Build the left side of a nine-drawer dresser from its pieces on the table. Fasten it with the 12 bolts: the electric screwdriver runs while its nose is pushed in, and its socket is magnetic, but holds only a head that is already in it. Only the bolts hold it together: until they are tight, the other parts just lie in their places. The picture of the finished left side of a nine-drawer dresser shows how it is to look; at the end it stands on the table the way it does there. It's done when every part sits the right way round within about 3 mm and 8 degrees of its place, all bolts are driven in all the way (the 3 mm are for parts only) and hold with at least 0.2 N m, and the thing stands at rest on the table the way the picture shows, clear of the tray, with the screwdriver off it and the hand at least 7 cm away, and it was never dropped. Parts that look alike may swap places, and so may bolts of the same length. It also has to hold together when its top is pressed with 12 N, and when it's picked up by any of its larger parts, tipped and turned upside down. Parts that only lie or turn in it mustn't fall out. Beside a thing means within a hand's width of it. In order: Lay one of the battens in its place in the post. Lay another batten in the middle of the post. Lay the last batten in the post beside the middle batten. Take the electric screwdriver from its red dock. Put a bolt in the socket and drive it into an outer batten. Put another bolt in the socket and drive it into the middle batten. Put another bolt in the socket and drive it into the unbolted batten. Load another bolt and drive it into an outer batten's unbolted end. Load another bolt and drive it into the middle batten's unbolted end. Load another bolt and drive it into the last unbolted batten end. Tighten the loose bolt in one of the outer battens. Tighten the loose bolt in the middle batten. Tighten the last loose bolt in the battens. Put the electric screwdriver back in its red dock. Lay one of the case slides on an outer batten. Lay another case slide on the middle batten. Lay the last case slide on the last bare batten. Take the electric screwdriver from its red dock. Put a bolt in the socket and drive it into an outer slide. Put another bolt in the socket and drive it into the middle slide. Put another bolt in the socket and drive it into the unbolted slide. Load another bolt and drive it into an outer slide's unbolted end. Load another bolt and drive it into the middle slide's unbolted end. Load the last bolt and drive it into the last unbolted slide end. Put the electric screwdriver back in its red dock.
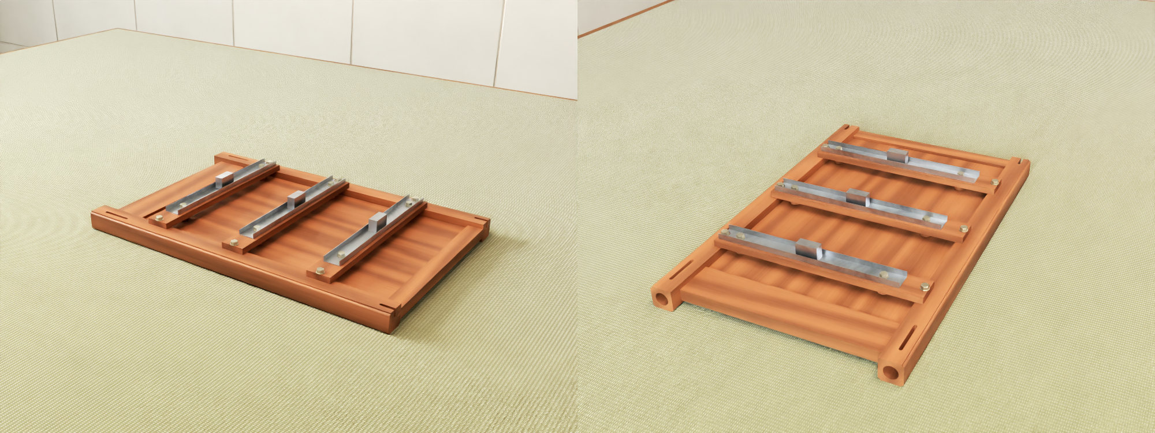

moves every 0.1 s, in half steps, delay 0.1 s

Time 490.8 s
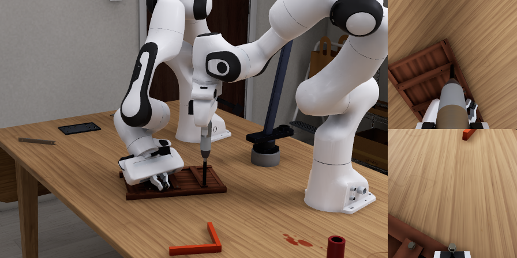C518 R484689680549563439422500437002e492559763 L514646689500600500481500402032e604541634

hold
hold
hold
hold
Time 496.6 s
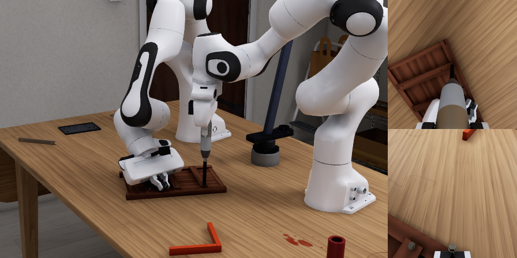C518 R484689680549563439422500437002e492559763 L514646689500600500481500402032e604541634

hold
hold
hold
hold
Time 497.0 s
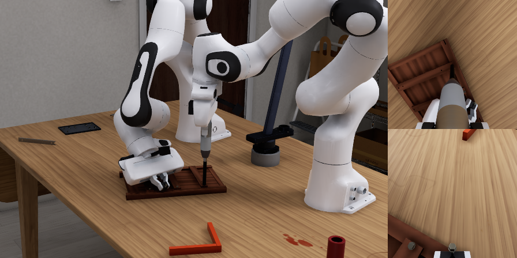C518 R484689680549563439422500437002e492559763 L514646689500600500481500402032e604541634

hold
hold
hold
hold
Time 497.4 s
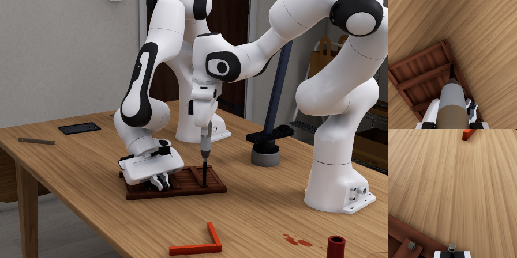C518 R484689680549563439422500437002e492559763 L514646689500600500481500402032e604541634

hold
hold
hold
hold
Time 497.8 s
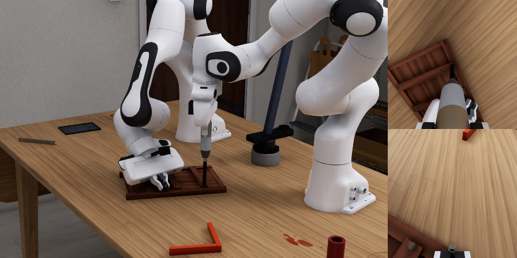C518 R484689680549563439422500437002e492559763 L514646689500600500481500402032e604541634

hold
hold
hold
hold
